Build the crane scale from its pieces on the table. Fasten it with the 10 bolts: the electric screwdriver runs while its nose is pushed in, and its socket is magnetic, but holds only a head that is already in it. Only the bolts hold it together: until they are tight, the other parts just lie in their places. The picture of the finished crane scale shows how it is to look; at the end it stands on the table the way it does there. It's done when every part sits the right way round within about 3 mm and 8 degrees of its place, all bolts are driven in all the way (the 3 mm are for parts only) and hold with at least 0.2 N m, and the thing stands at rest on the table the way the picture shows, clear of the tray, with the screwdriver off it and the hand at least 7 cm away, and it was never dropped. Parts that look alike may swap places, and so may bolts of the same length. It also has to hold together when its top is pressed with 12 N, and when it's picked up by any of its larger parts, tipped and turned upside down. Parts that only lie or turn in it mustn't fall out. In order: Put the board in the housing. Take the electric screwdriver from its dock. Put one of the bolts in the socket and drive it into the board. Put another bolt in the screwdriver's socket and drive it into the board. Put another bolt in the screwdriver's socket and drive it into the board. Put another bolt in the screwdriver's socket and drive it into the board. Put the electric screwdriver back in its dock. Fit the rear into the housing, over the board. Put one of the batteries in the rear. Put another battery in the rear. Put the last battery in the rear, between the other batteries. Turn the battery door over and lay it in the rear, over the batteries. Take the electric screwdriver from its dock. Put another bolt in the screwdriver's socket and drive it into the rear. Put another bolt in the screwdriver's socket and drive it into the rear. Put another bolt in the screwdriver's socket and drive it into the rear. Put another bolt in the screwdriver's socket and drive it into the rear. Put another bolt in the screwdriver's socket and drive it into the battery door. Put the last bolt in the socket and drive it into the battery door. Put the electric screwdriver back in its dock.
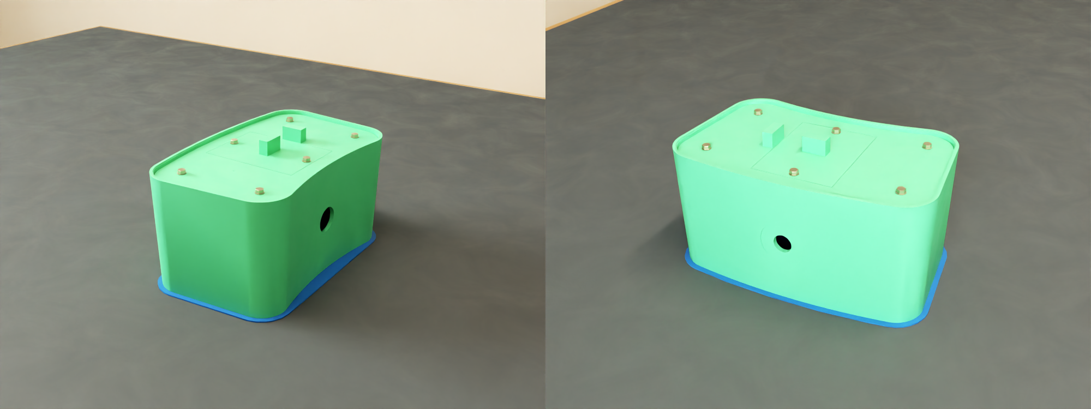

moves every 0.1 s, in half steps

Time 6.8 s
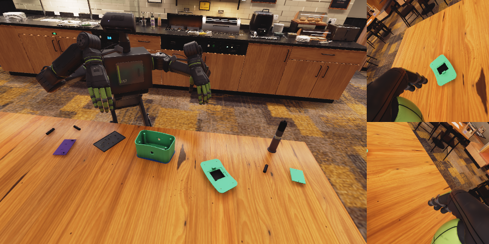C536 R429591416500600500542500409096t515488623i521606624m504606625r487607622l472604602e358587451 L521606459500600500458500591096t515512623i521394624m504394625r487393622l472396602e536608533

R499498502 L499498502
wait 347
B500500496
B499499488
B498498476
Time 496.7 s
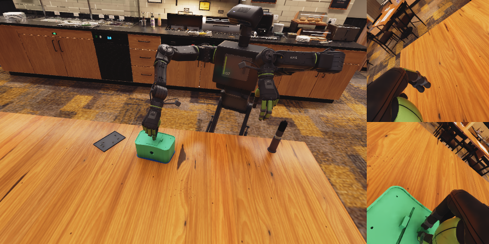C536 R471651433496600496472495404000t516536624i517553626m507545563r490543556l478541551e479578530 L586601422500600500495500600079t515500625i524407626m507406625r490460566l479461559e662556453

hold
hold
hold
hold
hold
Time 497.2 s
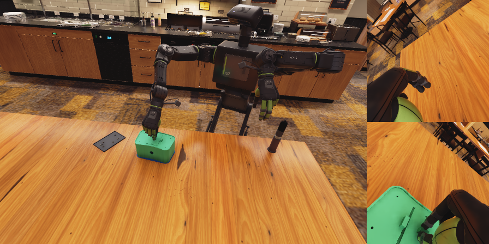C536 R471651433496600496472495404000t516536624i517553626m507545563r490543556l478541551e479578530 L586601422500600500495500600079t515500625i524407626m507406625r490459566l479461559e663556453

hold
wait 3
R505498503
R510500503
R510500503
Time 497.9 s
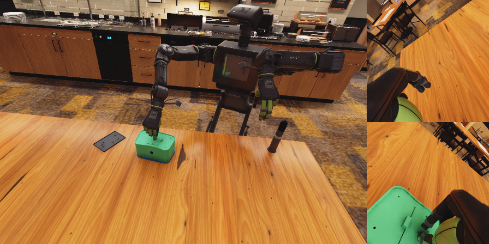C536 R472651433496600496472495404000t516536624i516553626m507545563r490543556l478541551e479578530 L586601422500600500495500600079t515500625i524407626m507406625r490460566l479461559e663556453

R505500503
R501498503t502511497i501491497
Rt500507498i502490496
R499500502
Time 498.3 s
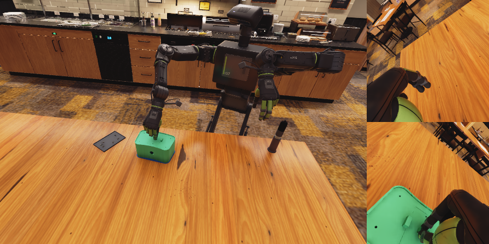C536 R472652433496600496472495404000t516539624i517550625m507545563r490543555l479541551e479578531 L586601422500600500495500600079t515500625i524407626m507406625r490460566l479461559e663556453

hold
R502500501
R502502501
R502502501
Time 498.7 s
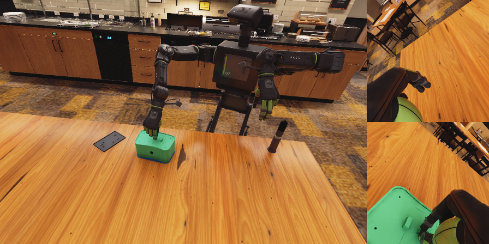C536 R472652433496600496472495404000t515537624i518550625m507545563r490543555l478541551e479578530 L586601422500600500495500600079t515500625i524407626m507406625r490460566l479461559e663556453

hold
R502502504
R501498503
hold
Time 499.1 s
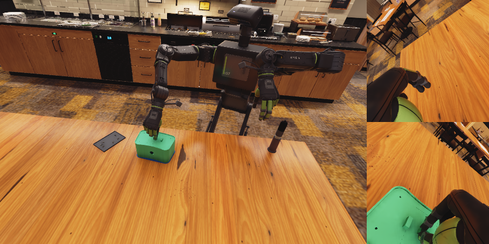C536 R472652433496600496472495404000t515538624i518549625m507545563r490543555l478541551e479578530 L586601422500600500495500600079t515500625i524407626m507406625r490460566l479461559e662556453

hold
R501498503
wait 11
R499498502
R497498498
hold
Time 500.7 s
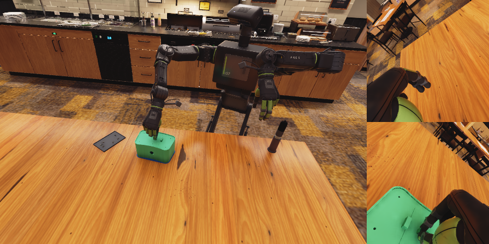C536 R472652433496600496472495404000t515536624i518549625m507545563r490543555l478541551e479578530 L586601422500600500495500600079t515500625i524407626m507406625r490460566l479461559e663556453

R500500500
R502502501
R503500502
hold
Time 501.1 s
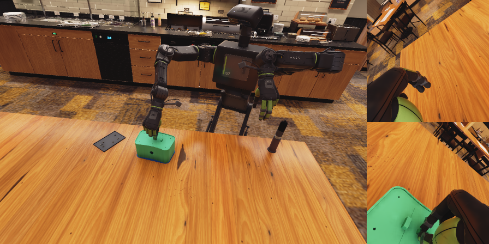C536 R472652433496600496472495404000t515536624i518549625m507545563r490543555l478541551e479578530 L586601422500600500495500600079t515500625i524407626m507406625r490460566l479461559e662556453

R502500504
R500500504
hold
R498498503
hold
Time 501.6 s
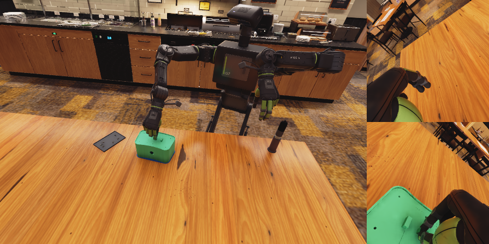C536 R472652433496600496472495404000t515537624i518549625m507545563r490543555l479541551e479578530 L586601422500600500495500600079t515500625i524407626m507406625r490460566l479461559e662556453

R499500502
R502500501
hold
hold
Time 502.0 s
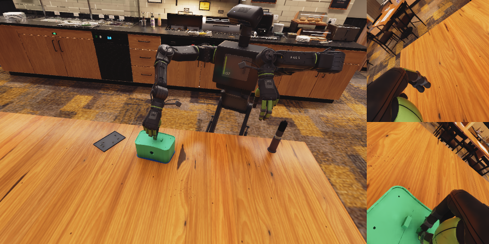C536 R472652433496600496472495404000t515537624i518549625m507545563r490543555l479541551e479578530 L586601422500600500495500600079t515500625i524407626m507406625r490460566l479461559e662556453

hold
hold
hold
hold
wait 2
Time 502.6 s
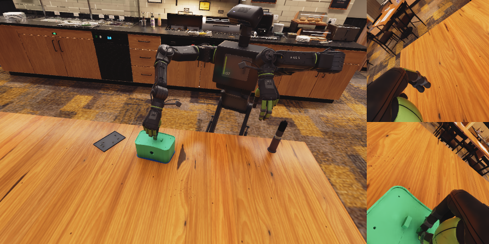C536 R472652433496600496472495404000t515537624i518549625m507545563r490543555l479541551e479578530 L586601422500600500495500600079t515500625i524407626m507406625r490460566l479461559e662556453

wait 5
R500498500
R498498499
R497500498
R499500497
